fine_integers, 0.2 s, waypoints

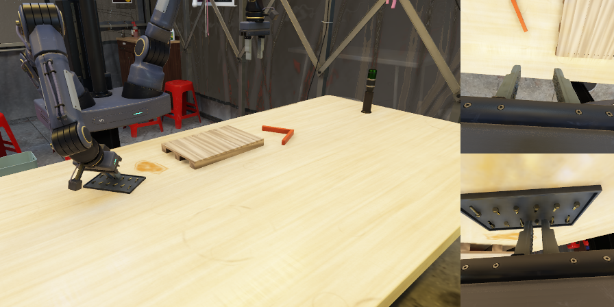R 461 -158 22, -43 51 -74, -77 -64 0, 12. L 399 451 302, 0 0 -100, 1 -100 0, 48. Base. Camera 1380 -455 477, -72 57 -40, 63 78 0
46092,-15762,2168,-24237,11443,9344,1190,39919,45066,30180,31410,123,-4,4764,0,0,0

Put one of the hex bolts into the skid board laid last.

45929,-15588,1855,-24274,11364,9242,1190,39917,45069,30177,31411,123,3,4764,4,-1,2
